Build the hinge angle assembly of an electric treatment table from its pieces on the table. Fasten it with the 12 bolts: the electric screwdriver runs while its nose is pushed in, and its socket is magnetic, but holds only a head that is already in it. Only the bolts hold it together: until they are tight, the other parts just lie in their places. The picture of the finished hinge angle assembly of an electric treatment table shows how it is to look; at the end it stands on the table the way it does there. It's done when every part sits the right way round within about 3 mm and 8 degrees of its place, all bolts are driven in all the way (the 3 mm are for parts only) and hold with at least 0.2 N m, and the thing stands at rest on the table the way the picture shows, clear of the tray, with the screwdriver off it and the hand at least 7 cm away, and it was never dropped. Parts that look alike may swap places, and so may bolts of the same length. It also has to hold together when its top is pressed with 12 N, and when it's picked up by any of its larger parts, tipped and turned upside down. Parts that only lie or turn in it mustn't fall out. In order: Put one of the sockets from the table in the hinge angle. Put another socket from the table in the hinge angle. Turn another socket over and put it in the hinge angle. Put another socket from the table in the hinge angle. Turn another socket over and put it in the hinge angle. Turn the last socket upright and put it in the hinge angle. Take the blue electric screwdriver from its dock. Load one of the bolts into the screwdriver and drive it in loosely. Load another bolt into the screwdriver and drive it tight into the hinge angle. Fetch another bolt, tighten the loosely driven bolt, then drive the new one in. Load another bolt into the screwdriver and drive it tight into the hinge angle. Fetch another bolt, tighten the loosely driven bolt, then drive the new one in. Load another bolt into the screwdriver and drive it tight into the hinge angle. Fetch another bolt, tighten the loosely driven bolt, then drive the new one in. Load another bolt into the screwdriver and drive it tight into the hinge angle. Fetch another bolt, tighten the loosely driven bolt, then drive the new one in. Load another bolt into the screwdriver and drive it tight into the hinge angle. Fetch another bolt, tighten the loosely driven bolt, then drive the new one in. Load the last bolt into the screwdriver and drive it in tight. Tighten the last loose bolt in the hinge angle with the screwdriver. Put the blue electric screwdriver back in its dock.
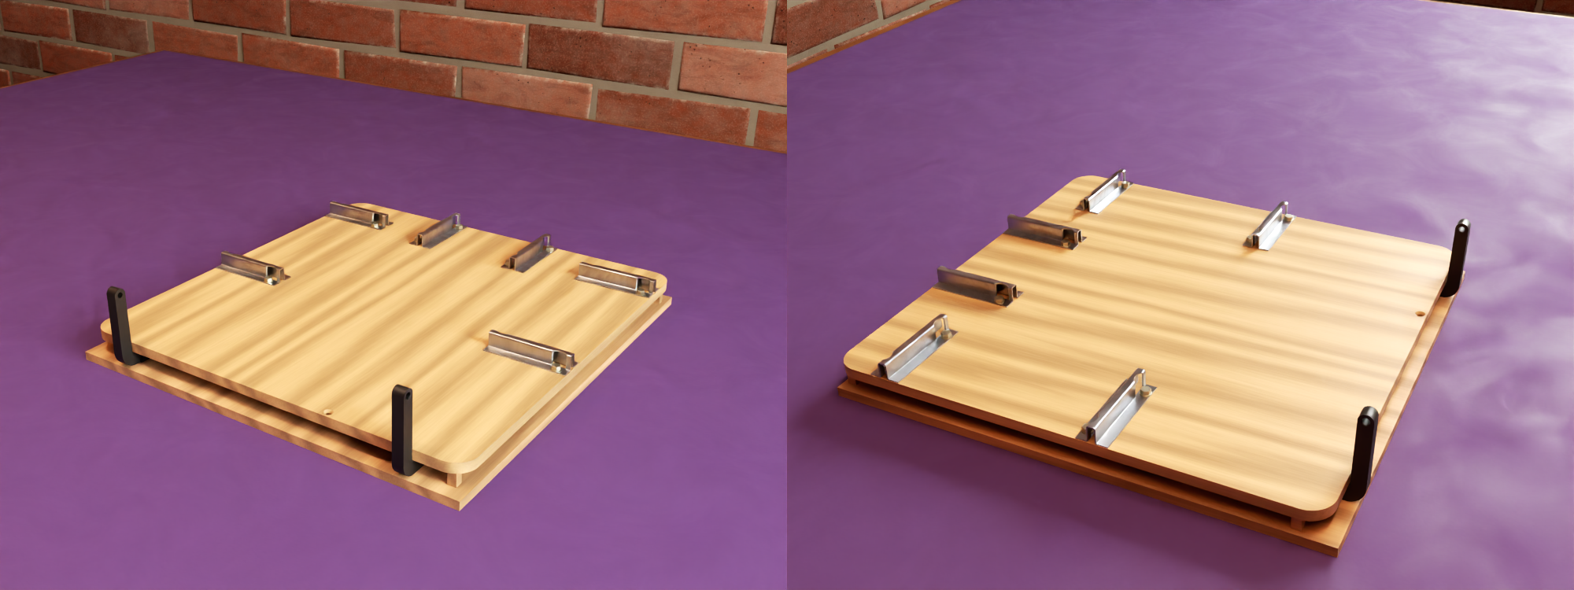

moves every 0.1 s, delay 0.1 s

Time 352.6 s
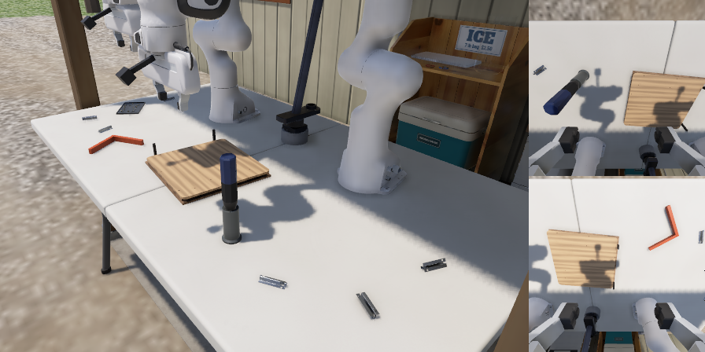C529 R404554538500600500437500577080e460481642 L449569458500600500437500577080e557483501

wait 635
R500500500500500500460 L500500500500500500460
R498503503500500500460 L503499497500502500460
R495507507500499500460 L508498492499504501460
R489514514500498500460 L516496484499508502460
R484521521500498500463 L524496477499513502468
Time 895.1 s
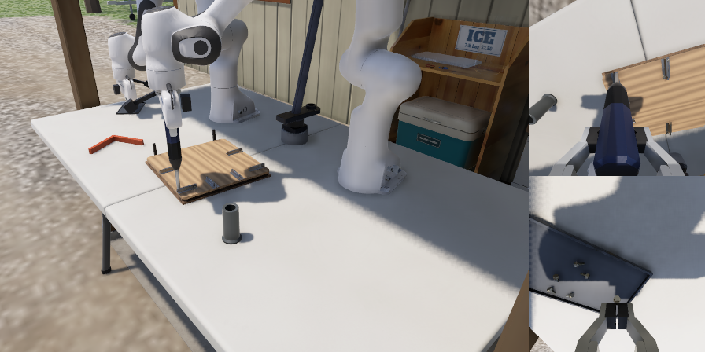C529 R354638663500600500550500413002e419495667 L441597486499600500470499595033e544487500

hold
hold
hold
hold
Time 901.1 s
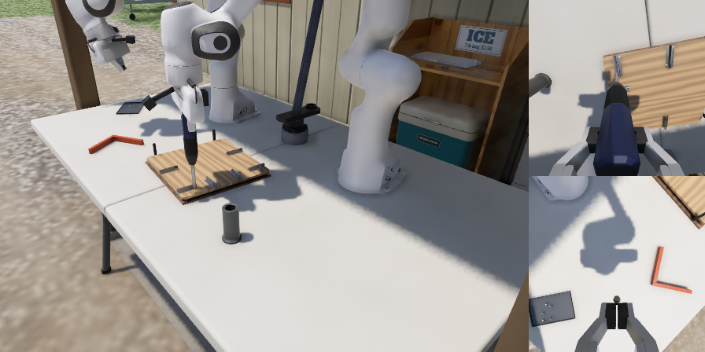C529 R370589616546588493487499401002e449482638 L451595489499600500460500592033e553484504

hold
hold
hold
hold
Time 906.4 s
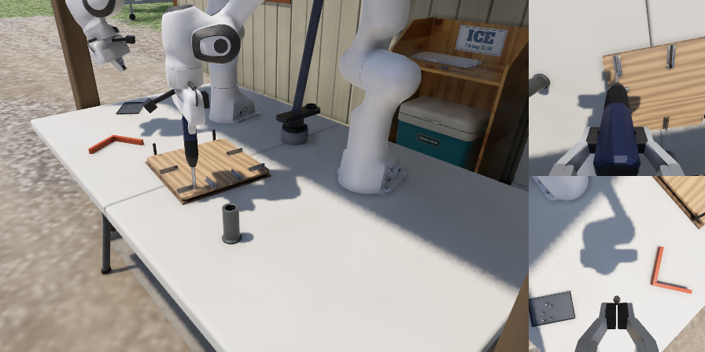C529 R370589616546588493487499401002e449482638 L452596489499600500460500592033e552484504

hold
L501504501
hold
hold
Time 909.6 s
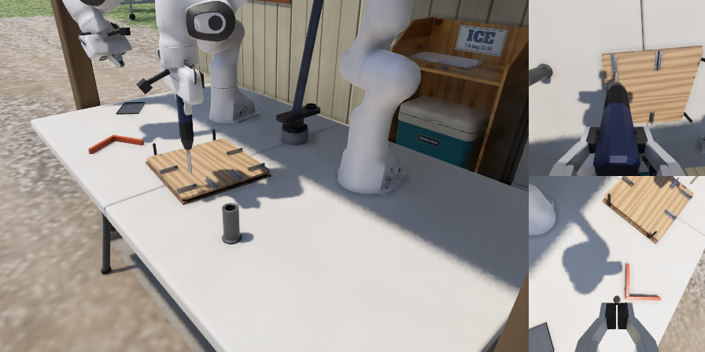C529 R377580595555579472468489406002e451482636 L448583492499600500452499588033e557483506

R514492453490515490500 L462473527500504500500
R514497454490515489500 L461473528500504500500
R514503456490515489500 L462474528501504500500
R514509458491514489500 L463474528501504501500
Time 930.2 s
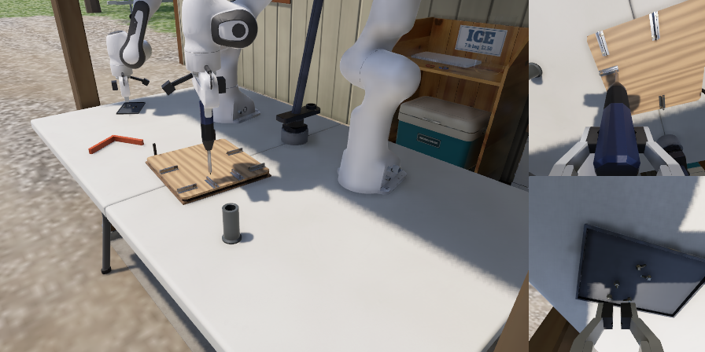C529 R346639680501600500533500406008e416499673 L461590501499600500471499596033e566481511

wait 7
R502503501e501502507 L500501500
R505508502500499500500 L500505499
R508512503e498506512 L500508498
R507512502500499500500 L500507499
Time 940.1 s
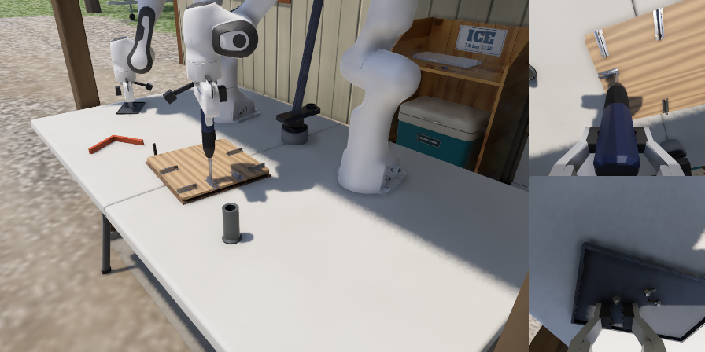C529 R349645682501600500535500406011e415503679 L462596501499600501470499596033e563482510

L499500500500493500500
L499492500500492500500
L499480500500494500500
L494468502500497500500
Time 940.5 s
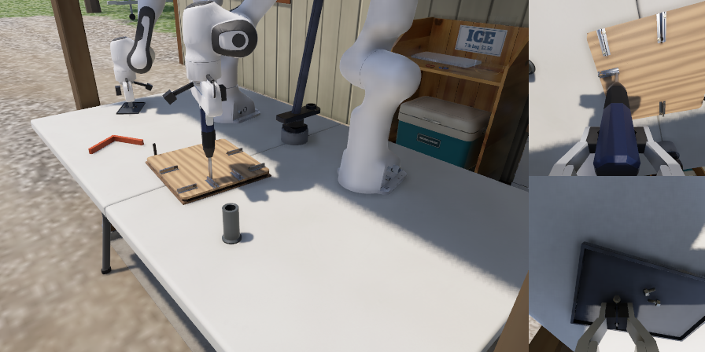C529 R349645682501600499535499406002e415503680 L462595501499600501463499593033e563482510

L485465506
R500497500 L473467512500501500500
R500493500 L463471517500502500500
R500488500 L457473519500502500500
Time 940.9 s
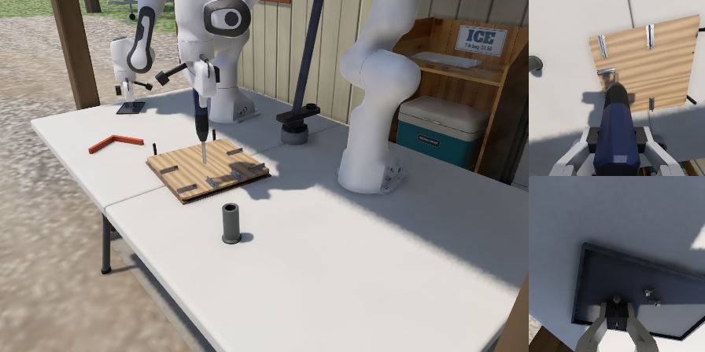C529 R349645682501600499535499406002e415503680 L456582504499600501461499592033e565481511

R501485500 L456473519500502500500
R500485499 L456472519500502501500
R500489500 L456472520500503501500
R500494499500500500500 L456472520
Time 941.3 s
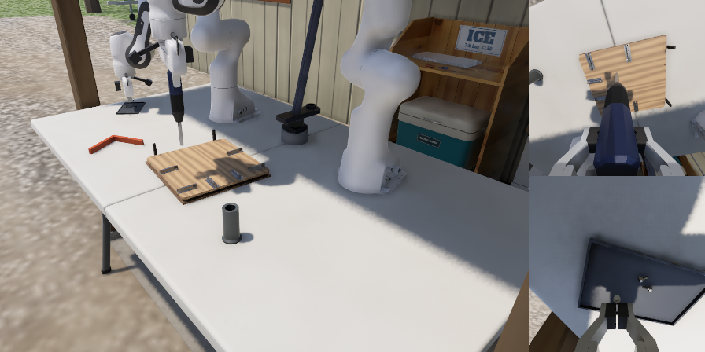C529 R349639682500600500535499406002e419499678 L438571512500600500463500593033e553484508

L456473519501502501500
L457474520501502501500
L457474520500502501500
R500500501 L457474520500502500500
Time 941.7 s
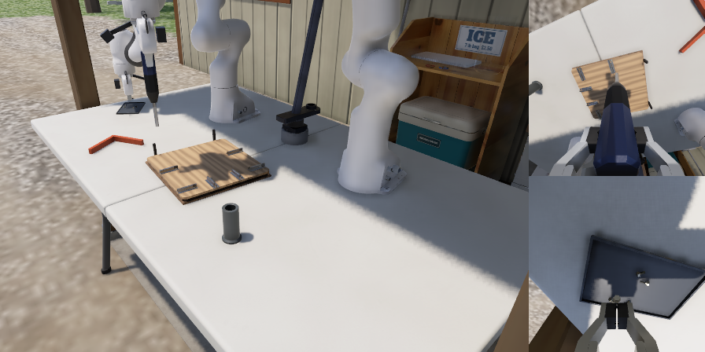C529 R349637682500600500535500406002e420498677 L420560520500600500466500594033e538489505

L457475520501502500500
L461478518501502501500
L466481515
L476489510500501501500
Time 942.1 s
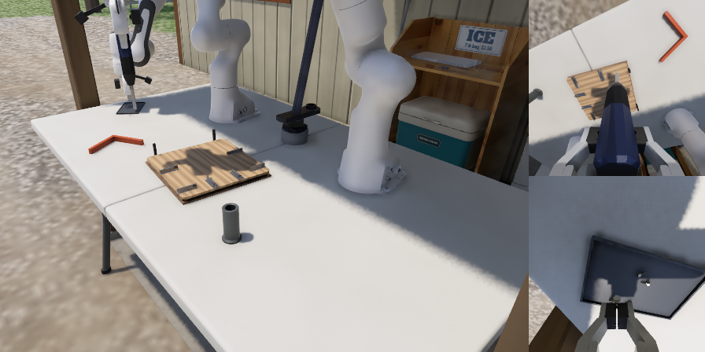C529 R349637682500600500535500406002e420498677 L403550528501600501469500595033e521501505

L487501505
L495505502
hold
R500500499 L500499500
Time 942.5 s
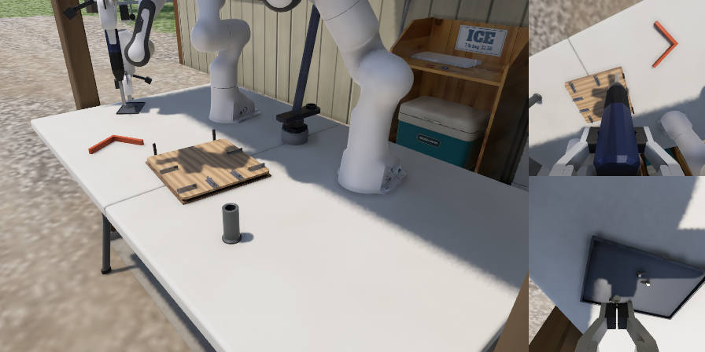C529 R349637682500600500535499406002e420498677 L396549531500600501470499595033e513508508

hold
hold
hold
hold
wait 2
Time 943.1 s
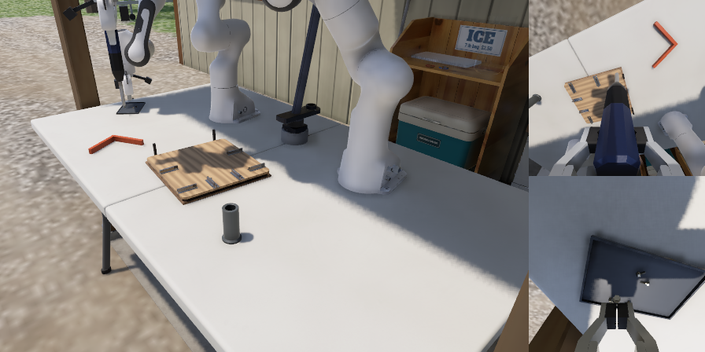C529 R349637682500600500535499406002e420498677 L396549531500600501470499595033e514508508

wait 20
R500498500
R501493497500501499500
R505486491501503498500
R513481479502507495500
R520479468503511491500
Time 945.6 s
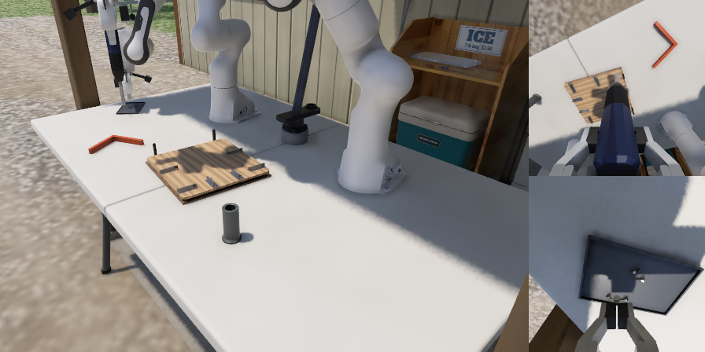C529 R350635680502600500533499406002e422496675 L396549531500600501470499595033e514508508

R525478461503513489500
R526476458503513488500
R527475456502514487500
R527475456501514487500
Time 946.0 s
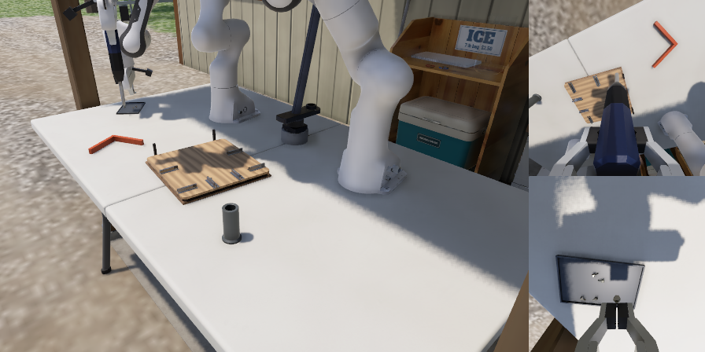C529 R360624663517598503513500401002e432487657 L396549531500600501470499595033e513508508

R527475456500514487500
R526476456499514487500
R526478455499515487500
R525480454498515487500
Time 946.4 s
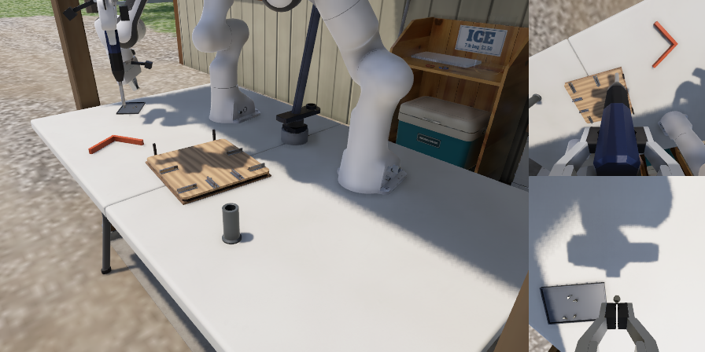C529 R370615647532595498495500400002e439484647 L396549531500600501470499595033e513508508

R524481453497515487500
R522482452496515487500
R520485450495515487500
R518488450495515487500
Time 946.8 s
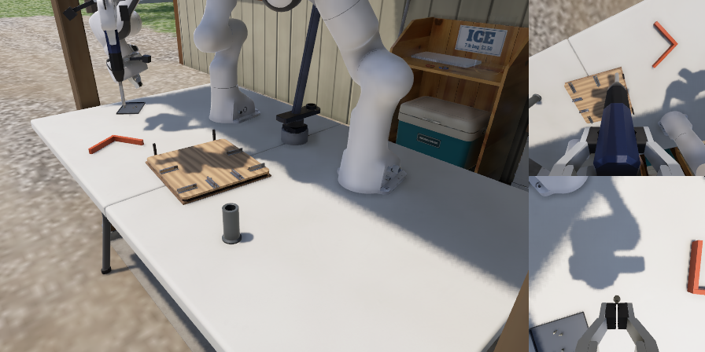C529 R380607628546588487473500404002e446482640 L396549531500600501470499595033e514508508

R516490450494516487500
R514491449493516488500
R513492448493515488500
R513494448492515489500
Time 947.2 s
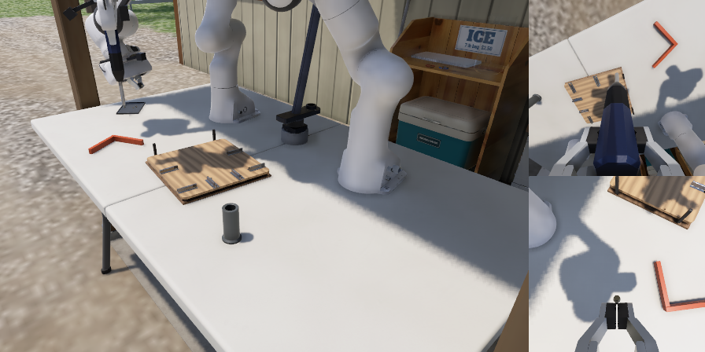C529 R386603607556577470452500412002e446483639 L396549531500600501470499595033e514508508

R511496448492516489500
R510497447491516490500
R509498447490516491500
R508499447490516491500
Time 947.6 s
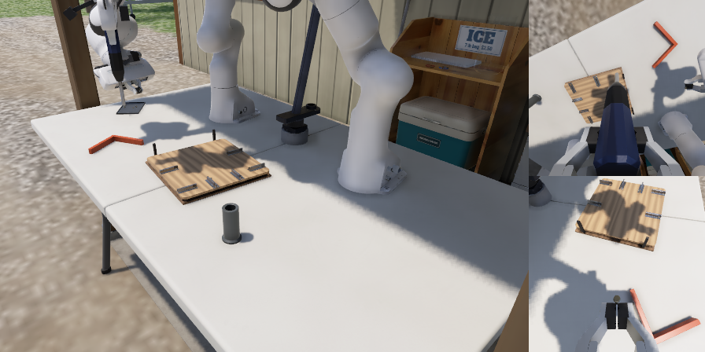C529 R391601586558564450435501424002e442483639 L396549531500600501470499595033e514508508

R508501447490516491500e481505504
R507502447490516492500
R505502447489516493500
R503503447489516494500
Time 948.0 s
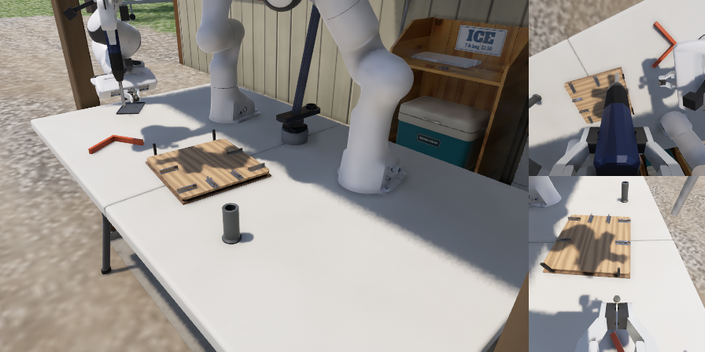C529 R394601564552549430420501440002e435485640 L396549531500600501470499595033e514508508

R503503447489516494500
R504504450489515495500
R503504457490513496500
R502504466493511497500e471518500
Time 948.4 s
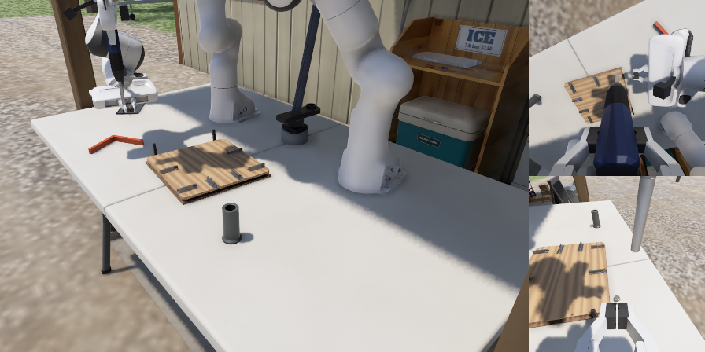C529 R395603542539533414409500459002e421491641 L396549531500600501470499595033e514508508

R501503476495508498500
R501502485497505499500
hold
hold
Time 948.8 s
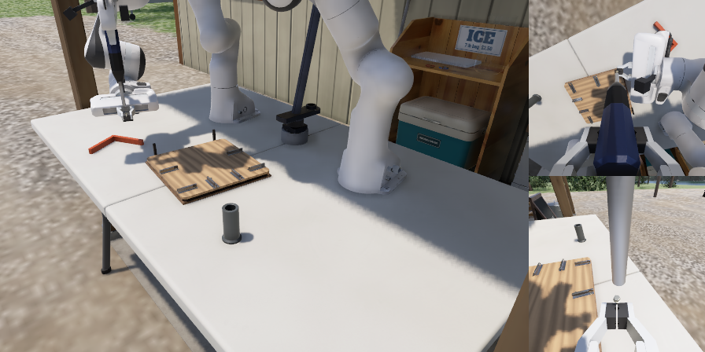C529 R396604531530525408405500469002e412497640 L396549531500600501470499595033e514508508

R500500500
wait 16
L500499500500498500500
L500500500500496500500
L501502500500492500500
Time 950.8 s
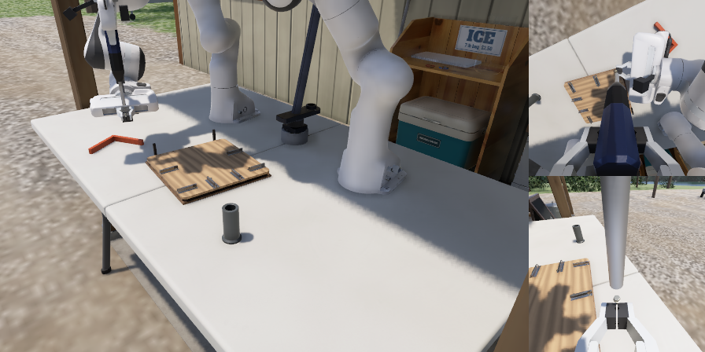C529 R396604531529525408405500470002e412497640 L396549531500600501468499595033e514508508

L501504500500488500500
L500505499500485500500
L500506499500484500500
L500506499500485500500
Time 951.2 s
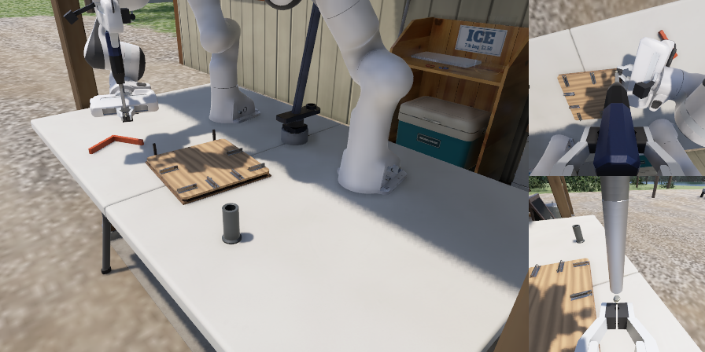C529 R396604531529525408405500470002e412497640 L397552531500600501451499587033e514507508

L500504500500487500500
L500503500500491500500
L501504499500494500500
L501503499500497500500
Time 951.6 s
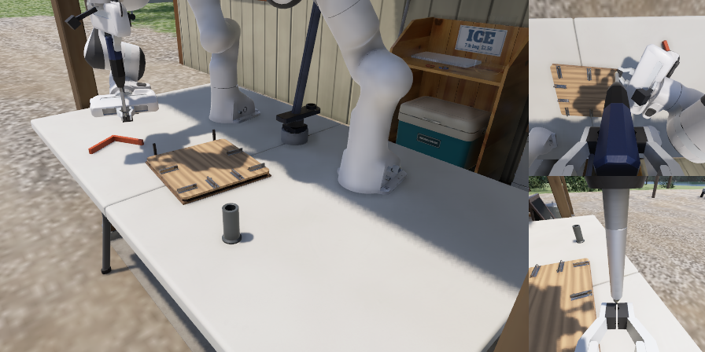C529 R396604531529525408405500470002e412497640 L397554531500600501437499578033e514507508

L500502499
L500502500
L500502500
L500501500
